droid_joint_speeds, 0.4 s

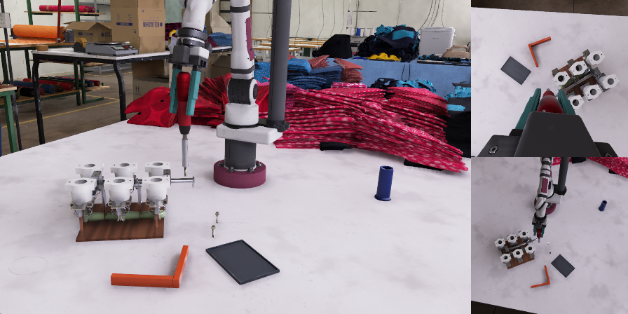R joints -5 4 103 -20 68 -11, 390 27 300, 26 0 -96, -4 -100 -1, 35. Camera 1215 547 495, -87 -40 -30, -43 90 3

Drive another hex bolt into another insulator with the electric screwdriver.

[0.41, 0.00, -0.56, -0.19, 0.69, -0.46, 0.69]
